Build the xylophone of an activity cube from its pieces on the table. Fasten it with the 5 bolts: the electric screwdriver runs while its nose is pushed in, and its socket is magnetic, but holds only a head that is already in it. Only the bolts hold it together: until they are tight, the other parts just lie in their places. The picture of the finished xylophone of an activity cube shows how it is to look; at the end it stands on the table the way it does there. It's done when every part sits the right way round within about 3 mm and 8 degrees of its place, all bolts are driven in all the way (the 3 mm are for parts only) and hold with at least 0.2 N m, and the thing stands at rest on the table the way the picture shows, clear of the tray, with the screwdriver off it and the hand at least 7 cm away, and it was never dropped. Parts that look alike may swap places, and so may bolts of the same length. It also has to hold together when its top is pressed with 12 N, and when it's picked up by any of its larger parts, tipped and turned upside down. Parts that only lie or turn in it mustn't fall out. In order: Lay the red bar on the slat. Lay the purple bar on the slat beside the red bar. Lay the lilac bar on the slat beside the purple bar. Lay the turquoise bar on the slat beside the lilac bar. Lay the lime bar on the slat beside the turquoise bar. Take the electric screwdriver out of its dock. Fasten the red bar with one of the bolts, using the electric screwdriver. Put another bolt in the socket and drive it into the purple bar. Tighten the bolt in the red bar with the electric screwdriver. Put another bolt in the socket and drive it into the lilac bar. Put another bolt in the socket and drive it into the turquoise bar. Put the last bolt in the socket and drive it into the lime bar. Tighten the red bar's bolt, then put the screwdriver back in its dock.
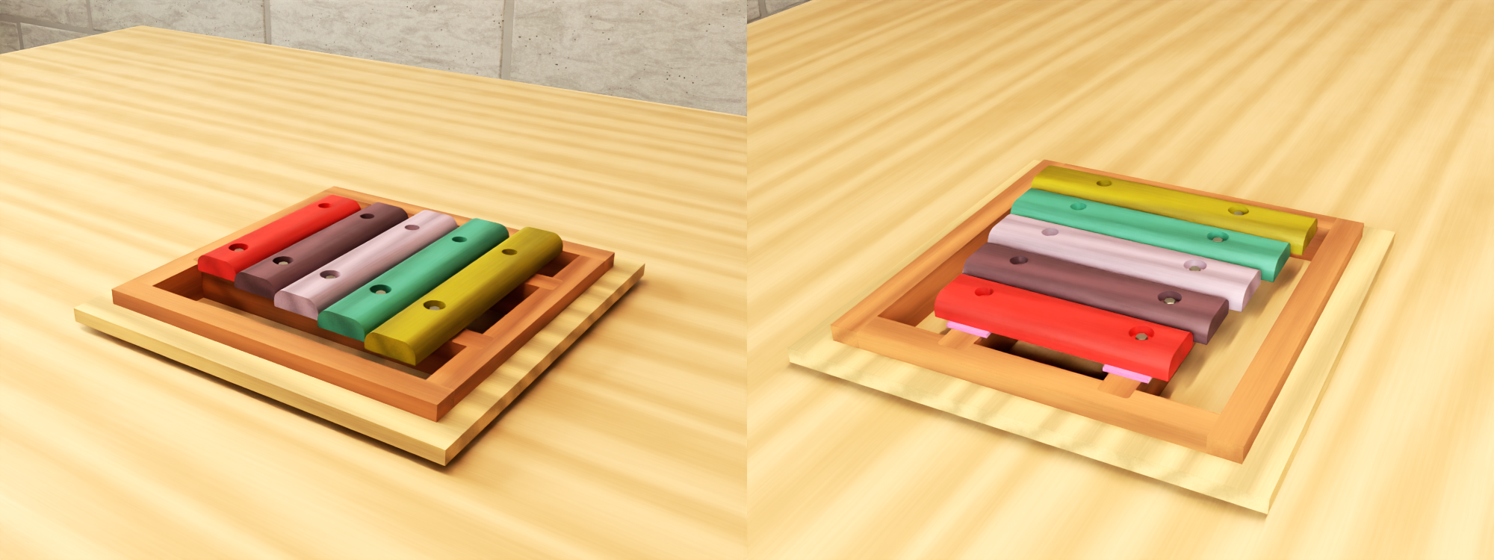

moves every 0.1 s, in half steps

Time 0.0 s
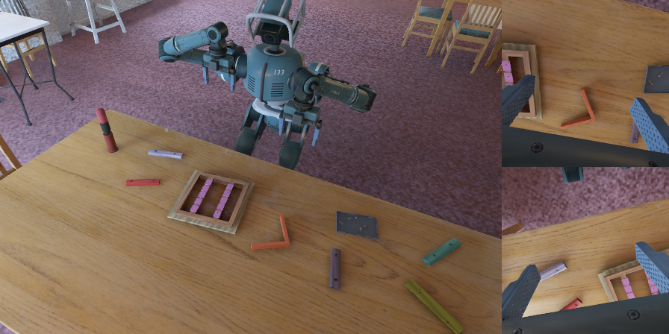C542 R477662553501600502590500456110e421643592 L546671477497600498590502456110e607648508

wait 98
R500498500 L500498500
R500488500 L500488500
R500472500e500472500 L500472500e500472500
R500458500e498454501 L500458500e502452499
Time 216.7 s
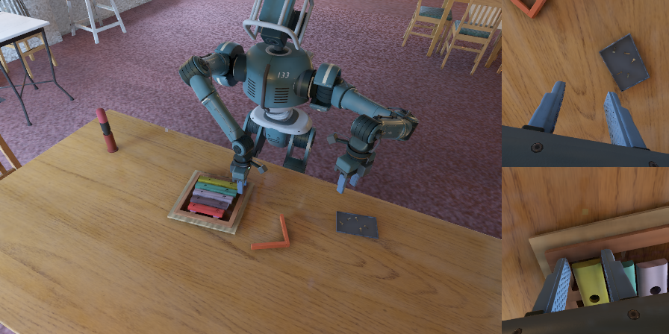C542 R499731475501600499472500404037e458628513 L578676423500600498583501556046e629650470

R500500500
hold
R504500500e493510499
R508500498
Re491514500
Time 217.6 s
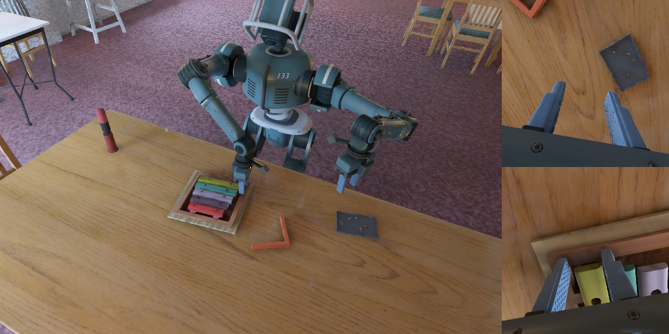C542 R500731475501600499472499404037e457630513 L578676423500600498583501556046e629651470

hold
hold
hold
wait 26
R497500499
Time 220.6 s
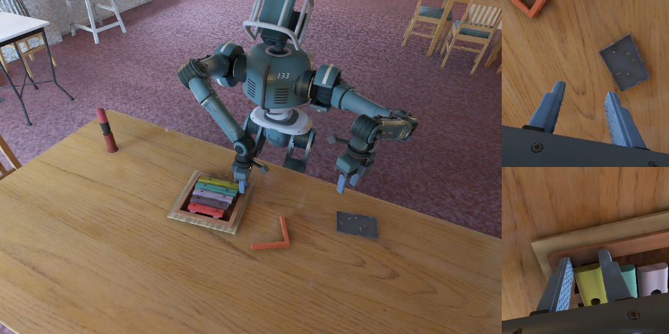C542 R500731475501600499472500404031e457630513 L578676423500600498583501556046e629651470

R494500501
R492500502498502501500
hold
R498502501
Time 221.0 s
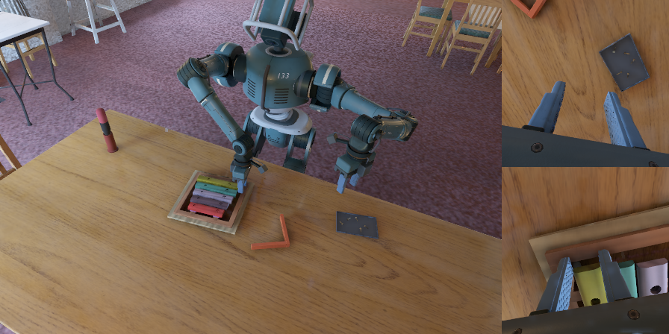C542 R499731475500600498471499404031e456630514 L578676423500600498583501556046e629651470

hold
R500502500
hold
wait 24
R500500500500500500514
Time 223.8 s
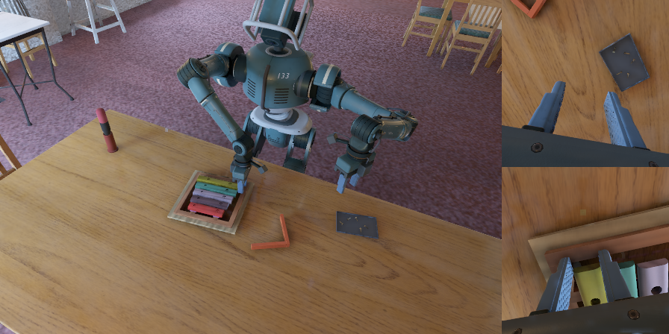C542 R499731475500600499471499404031e457630514 L578676423500600498583501556046e629651470

R500500500500500500508
hold
hold
hold
R500490500
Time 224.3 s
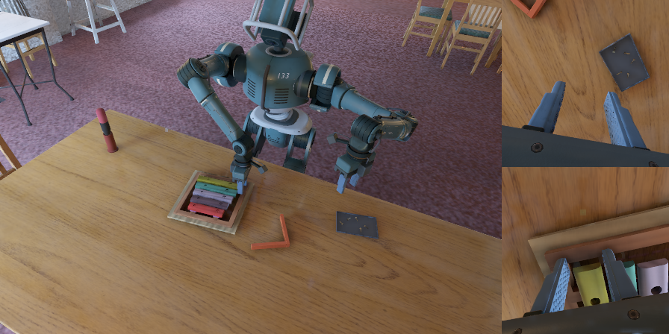C542 R499731475500600499471499404039e457630514 L578676423500600498583501556046e629651470

R500478500
R500460500
R498444501
R498432501
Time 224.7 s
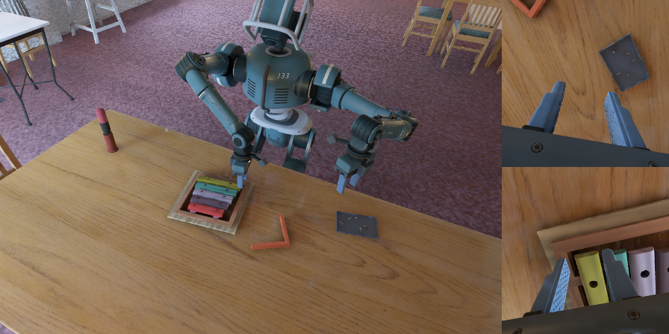C542 R499721475500600498471499404039e455625516 L578676423500600498583501556046e629651470

R498430501
R501438502
R501448502
R500464500
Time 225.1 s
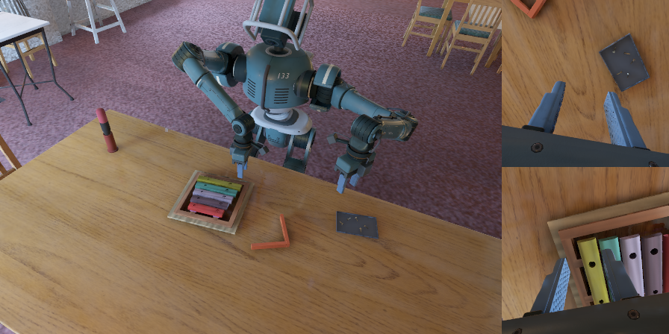C542 R499710475500600498471499404039e453619520 L578676423500600498583501556046e629651470

R499476498
R499488498
R500494500
hold
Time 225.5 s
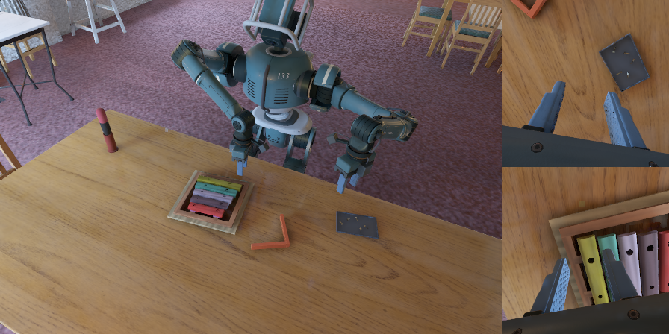C542 R499706475500600499471499404039e452617521 L578676423500600498583501556046e629651470

hold
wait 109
R495498503500500500519
R482496509
R466490517500504500500
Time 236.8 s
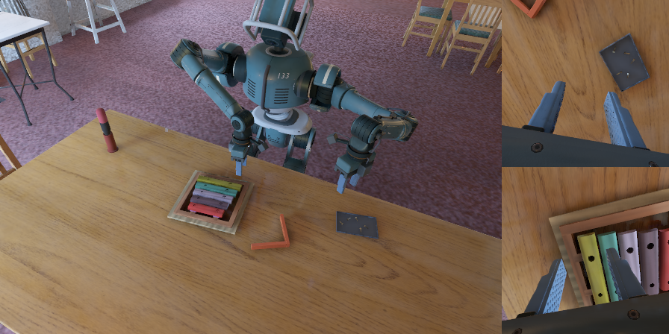C542 R497706476500600499471499404052e451617522 L578676423500600498583501556046e629651470

R447484524500508500500
R428480531500514500500
R413478537500522500500e440474559
R408474539500530500500
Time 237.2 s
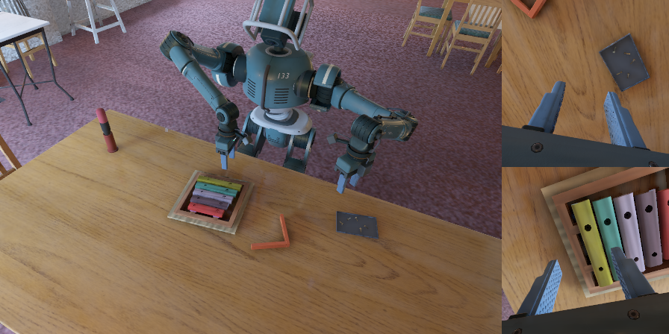C542 R483702482500600498461498408058e440612531 L578676423500600498583501556046e629651470

R403474544502536499500
R404476546502536499500e428504579
R403478544502536499500e419526583
R403480544500536500500e422538586
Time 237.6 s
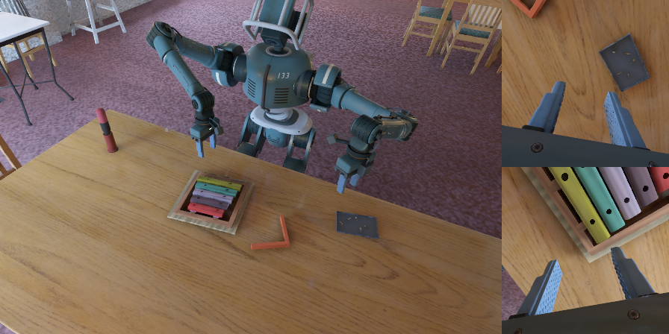C542 R463697492501600498439499421058e424613549 L578676423500600498583501556046e629651470

R402482545500536500500e432540588
R403480544502536499500e443544587
R404480541503536501500e454542583
R402480540501538502500e462546581
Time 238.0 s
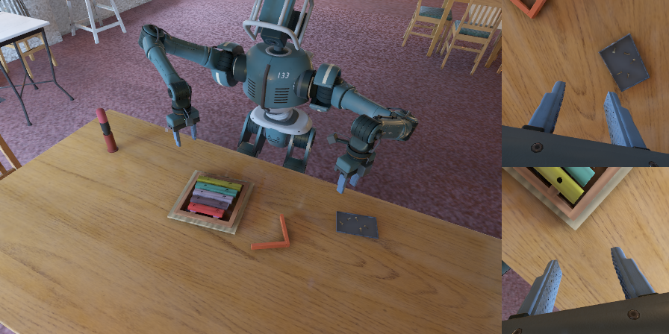C542 R442693502501600499420500440058e411622568 L578676423500600498583501556046e629651470

R402476540501538502500
R402476542503536501500
R404478541502536499500
R404480541500536500500e488540562
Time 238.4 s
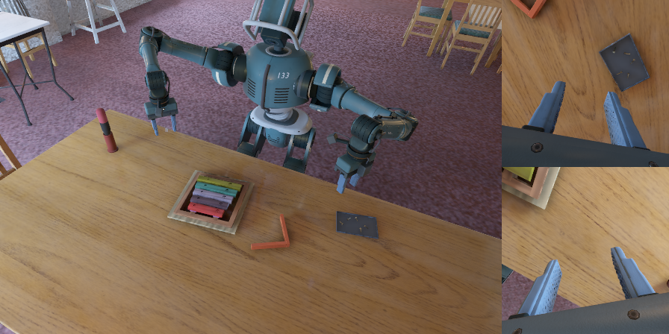C542 R422688511501600499407501464058e407629584 L578676423500600498583501556046e629651470

R404478541501536502500
R406478540503536501500
R406476540501536502500
R405476543501536502500
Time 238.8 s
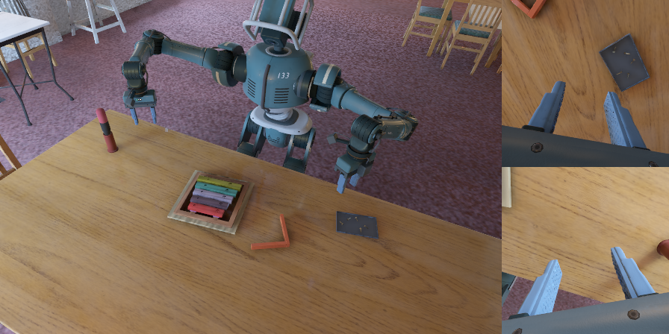C542 R402683520501600499400501490058e406636594 L578676423500600498583501556046e629651470

R407478542501536502500
R407476542500536500500
R408474544500536500500e502498513
R406474545503536501500
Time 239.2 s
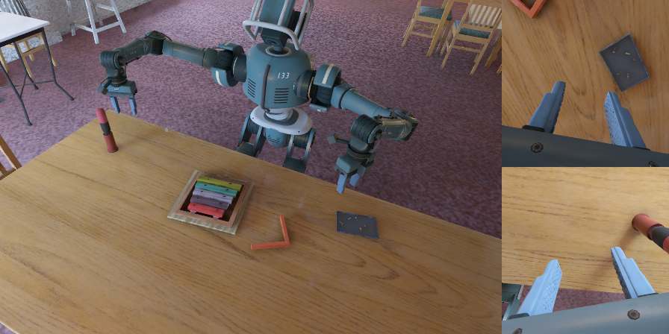C542 R382678529501600498401501517058e406638599 L578676423500600498583501556046e629650470

R403476544503536501500
R406482540501532502500
R412486535501526502500
R426488530501518502500
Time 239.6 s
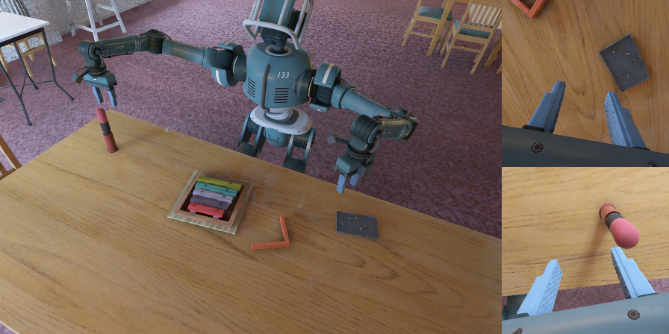C542 R365674537501600499407501538058e406636597 L578676423500600498583501556046e629650470

R436492525501510502500
R452498520501504502500
R467504514
R479512508
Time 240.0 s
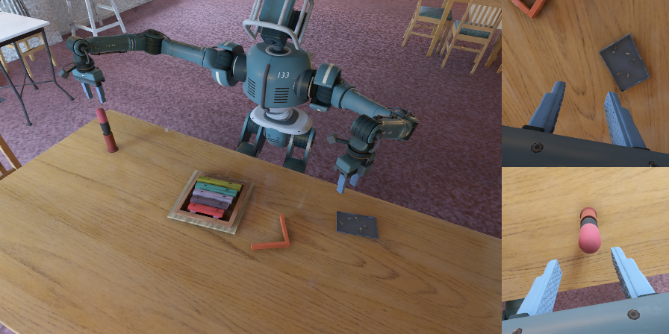C542 R352673543501600499410501544058e406635593 L578676423500600498583501556046e629650470

R490520503
R498520501
R500512500
hold
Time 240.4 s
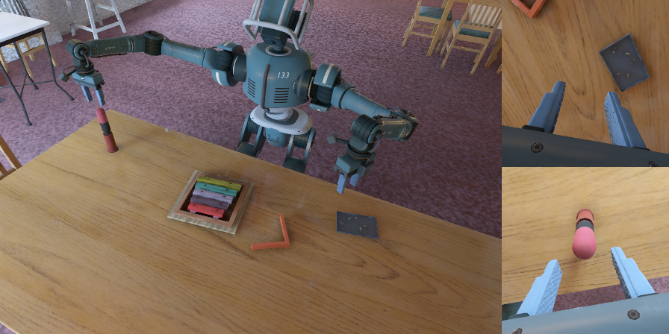C542 R351676544500600500410500544058e405636593 L578676423500600498583501556046e629650470

hold
R500500500
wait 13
R502504499
R503514501
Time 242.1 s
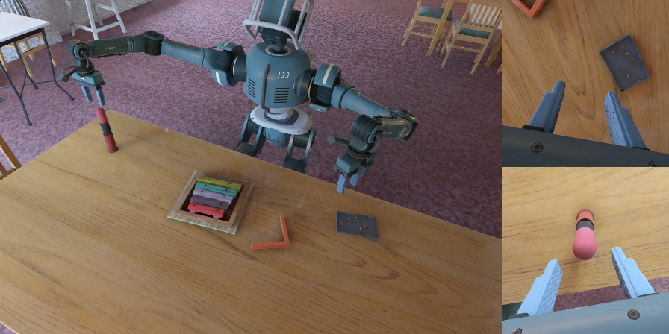C542 R351677543500600499410500544058e405636593 L578676423500600498583501556046e629650470

R504528503
R502546504
R502562504
R501572502
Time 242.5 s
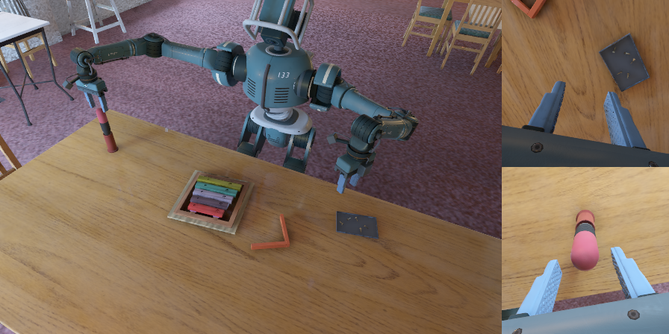C542 R352684544500600500410500544058e405640595 L578676423500600498583501556046e629650470

R501570502
R500562500
R498552501
R498538501
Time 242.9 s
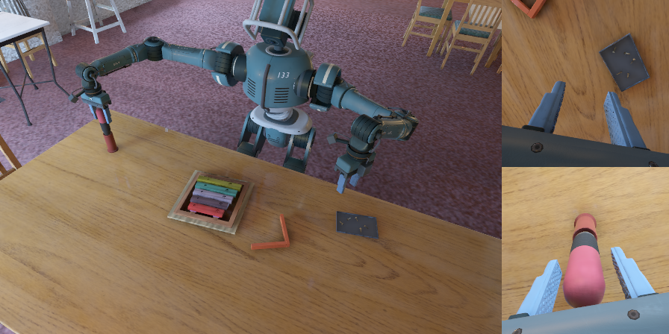C542 R352700544500600500410500544058e405644596 L578676423500600498583501556046e629650470

R501522502
R502510499
hold
hold
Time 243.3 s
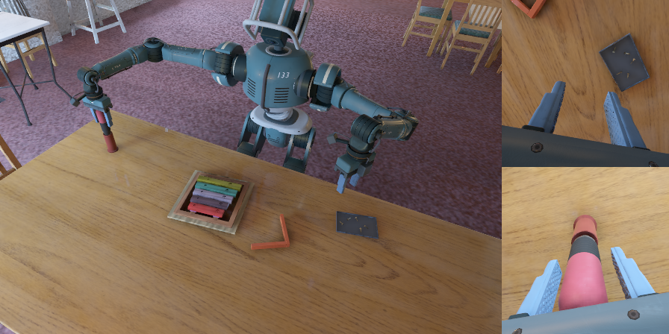C542 R352703544500600499410500544058e405645597 L578676423500600498583501556046e629650470

R500500500500500500460
R500500500500500500460
R500500500500500500460
R500500500500500500460
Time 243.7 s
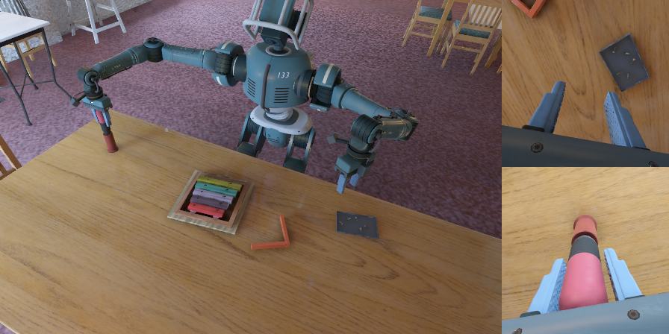C542 R352703544500600499410500544039e405645596 L578676423500600498583501556046e629650470

R500500500500500500461
hold
hold
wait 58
L500500500500500500540
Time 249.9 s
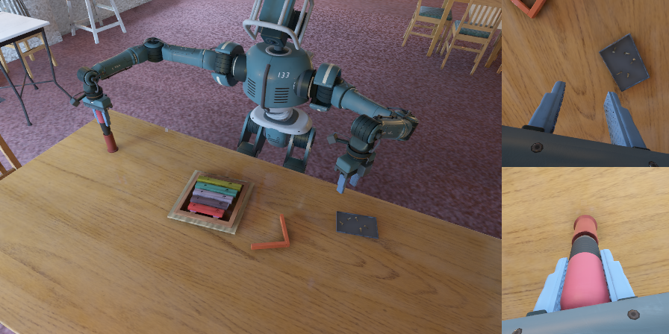C542 R352703544500600499410501544035e405645596 L578676423500600498583501556046e629650470

R500490500 L504506504500500500540
R500474500 L510514511500500500540
R502446499 L519528524500500500540
R503422496 L529540537500500500540
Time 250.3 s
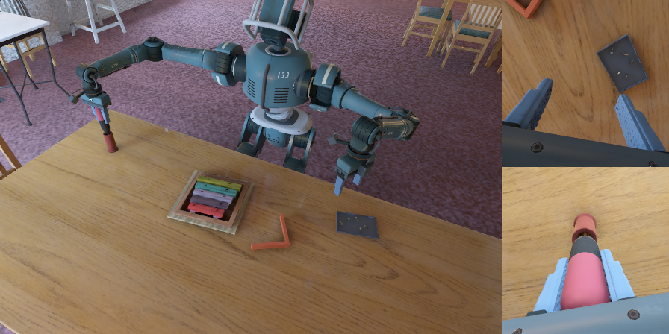C542 R352700544500600500410501544035e405644597 L579678424500600498583501556073e632651473

R502412499 L536552545500500500532
R501414502 L542562548
R503424501 L542564548
R504436496 L537562547
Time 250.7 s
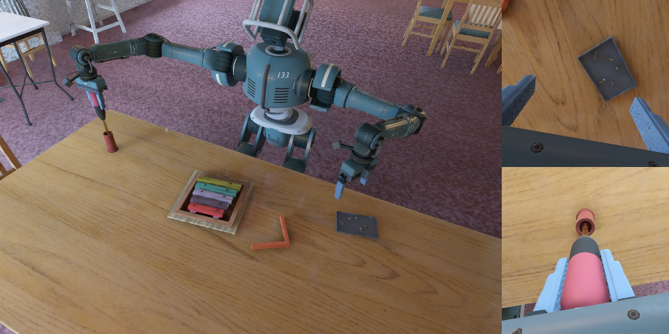C542 R352680544500600499410500544035e405639595 L588692435501600497583501556110e644653484

R513448487500498500500 L529558541
R526458476500496500500e504478494 L525552532
R546468462500488500500 L521546525
R562476449500480500500 L518542522
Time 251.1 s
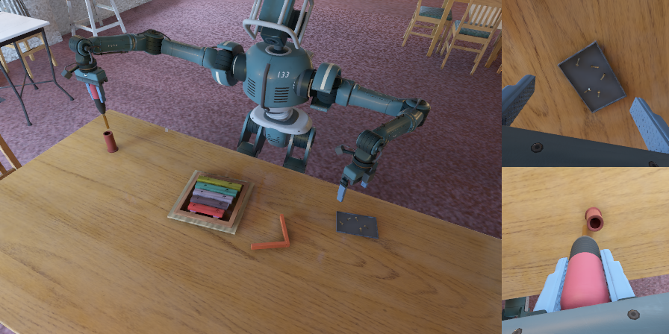C542 R356672541500600499409500542035e405635594 L593702442501600497583501556110e650652493

R573486441500472500500 L514538515
R583492434500464500500 L509534509
R589498431500460500500 L504530504
R587502432499460498500e504486476 L503524501
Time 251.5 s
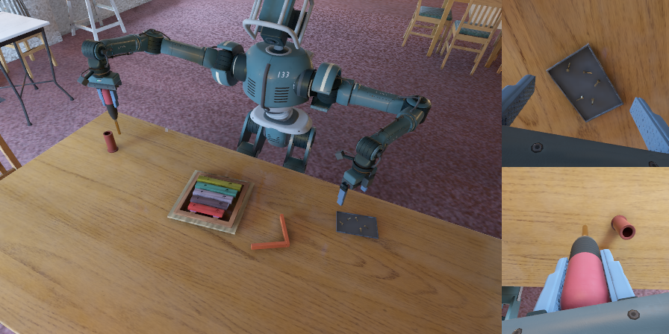C542 R374670526500600500401500517035e405634591 L595711445500600497583501556110e652651496

R588504434499460498500 L502516499
R589504433499460498500
R589506431500460500500
R592508429500458500500e507478447
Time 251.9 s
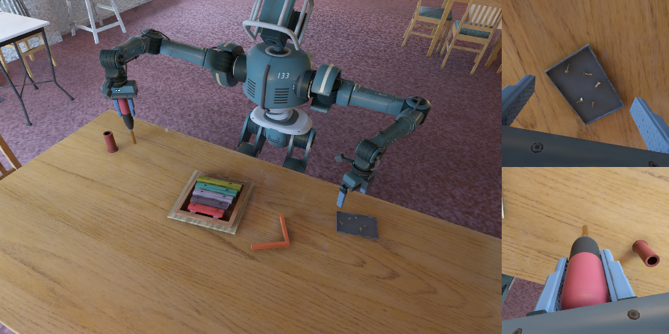C542 R390671513501600500400500491035e406631583 L596713445501600497583501556110e652652496

R594504429500458500500
R590500430499460498500
R589500431499460498500
R586500430499460498500e522480431
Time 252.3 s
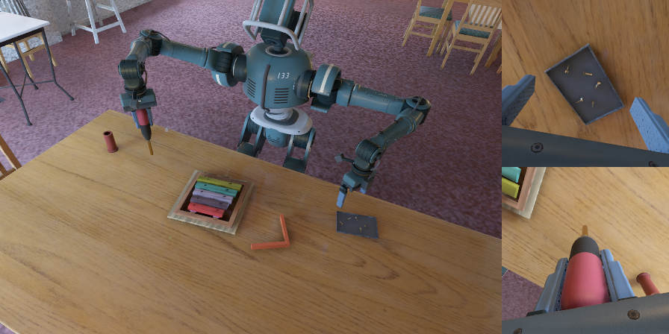C542 R412672496501600500409501458035e409627570 L596713444501600497583501556110e652652496

R586502430500460500500
R586502430498460501500
R589504431498458501500
R586504435500460500500
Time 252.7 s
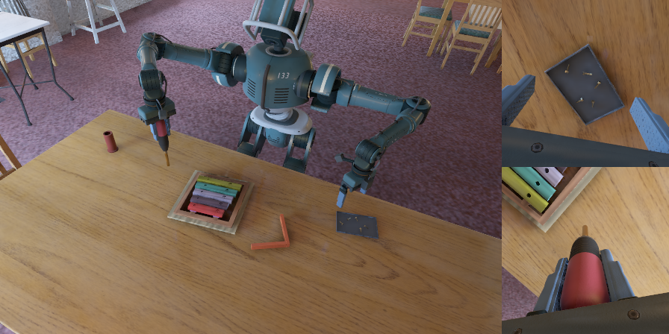C542 R430673481501600500426501433035e415624553 L596713444501600497583501556110e652652496

R587504432499460498500e545494424
R585504433499460498500
R586504430498458501500
R584506431498460501500
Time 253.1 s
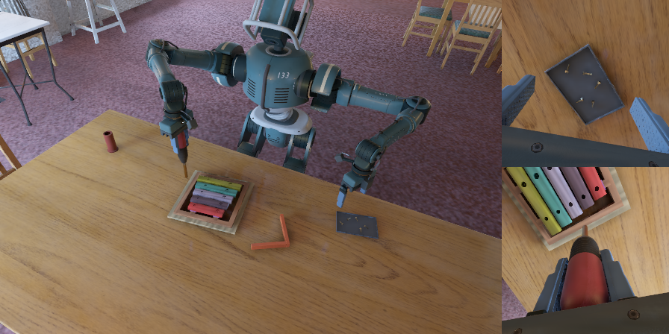C542 R449675466501600500450501413035e426624537 L596713444501600497583501556110e652652496

R584504431500462500500
R583504434500464500500
R577502439498470501500
R568504448498478501500
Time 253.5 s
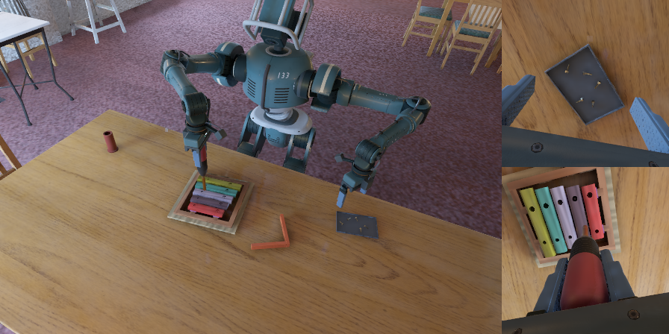C542 R465676453501600501472501404035e442627522 L596713444501600497583501556110e652652496

R554504460499488498500
R542504468499494498500
R526506480
R514510488
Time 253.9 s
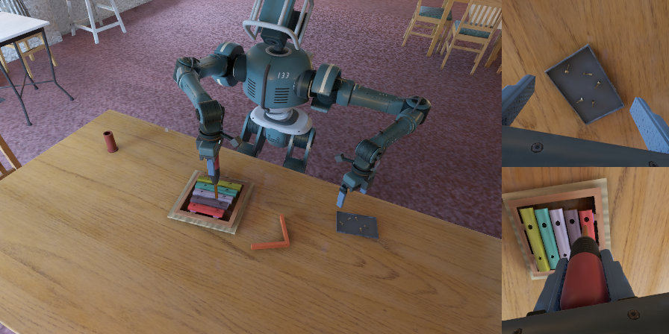C542 R476678444502600501480501402035e452630515 L596713444501600497583501556110e652652496

R506508495
R502504499
hold
hold
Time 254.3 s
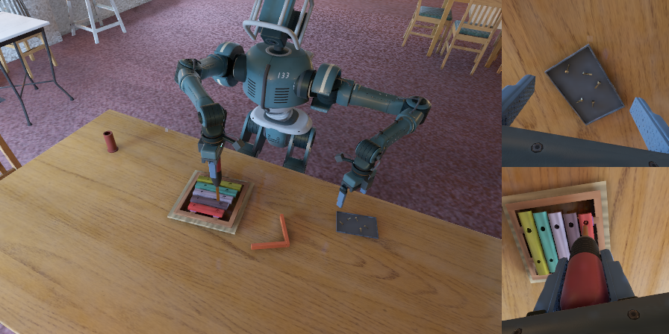C542 R477679443502600500480501402035e453631515 L596713444501600497583501556110e652652496

hold
hold
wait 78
L502504499498500501460
L510510497498502501460
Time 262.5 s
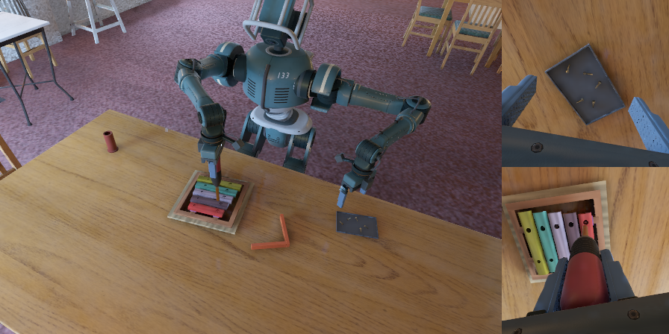C542 R477679443502600500480501402035e453631515 L596713444500600497583502556106e652652496

L521520496500508500460
L530532492500516500460
L534540487500522500460
L534542487500522500460
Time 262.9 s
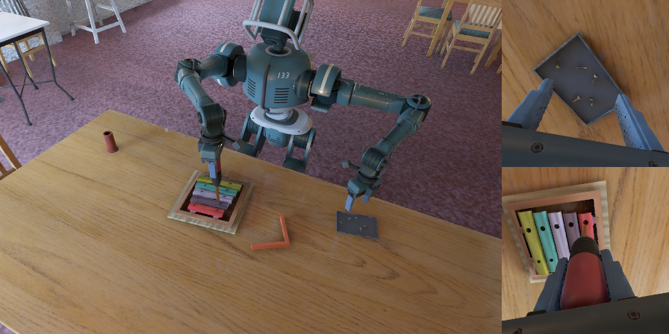C542 R477679443502600500480501402035e453631515 L602720442500600497589502545066e653651498

L530538489500520500460
L523534493500518500460
L517530494500514500460
L512528496500510500465
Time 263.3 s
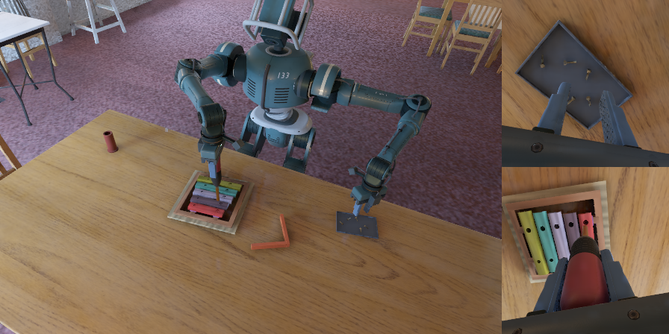C542 R477679443502600500480501402035e453631515 L607728441499600497594501534030e653651498

L505526497
L502524499
L500520500
hold
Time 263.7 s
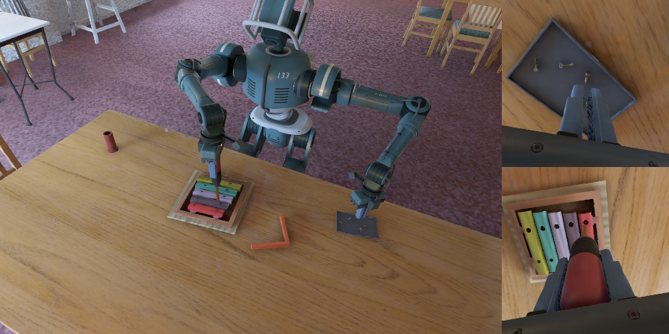C542 R477679443502600500480501402035e453631515 L607732441499600497594502533007e652652497

hold
hold
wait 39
L500502500
L500510500500502500500
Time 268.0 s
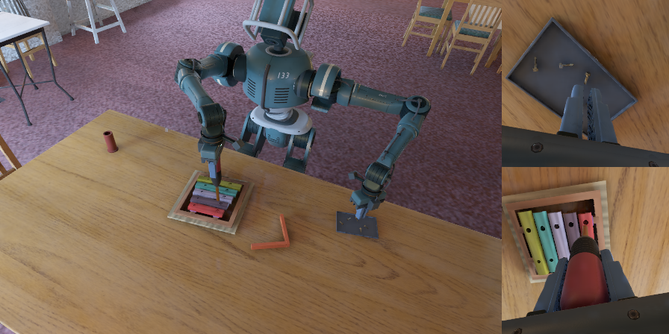C542 R477679443502600500480501402035e453631515 L607733441499600497594502533007e652652497

L498518501
L498524501500502500500
L498526501500502500500
L500522500
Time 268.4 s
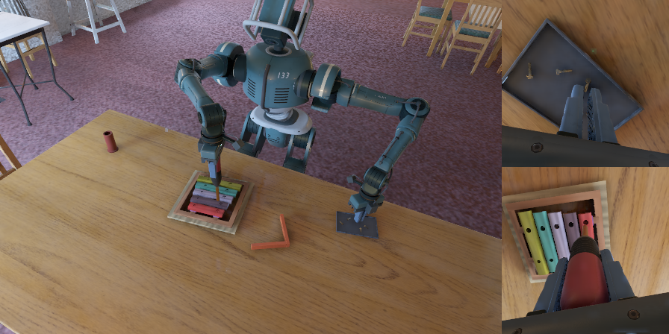C542 R477679443502600500480501402035e453631515 L607738441500600497595501532007e651653496

L500514500
L500510500
L500506500
L502504499
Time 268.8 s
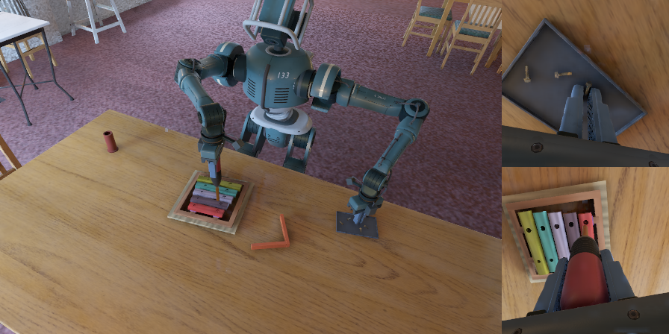C542 R477679444502600500480501402035e453630515 L607739441500600497595501532007e651654495

L502504499500502500497
hold
hold
L500504500498500501497
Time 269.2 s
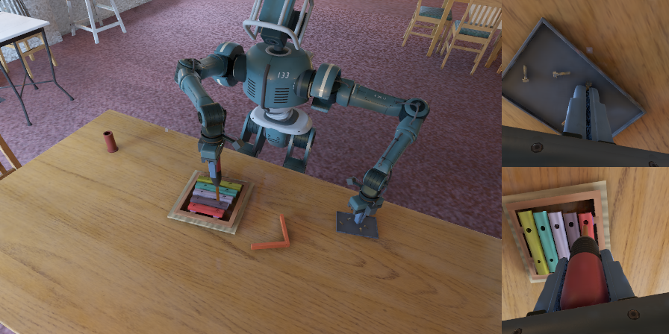C542 R477679444502600500480501402035e453631515 L607739441500600497595501531001e651654495

hold
hold
L498504501500500500504
hold
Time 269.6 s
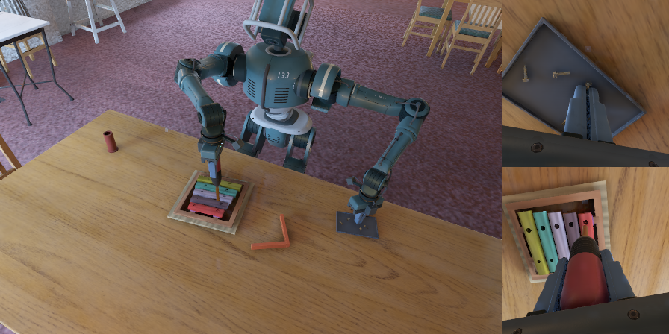C542 R477679444502600500480501402035e453631515 L607739441500600496595501531001e651654495

hold
hold
hold
hold
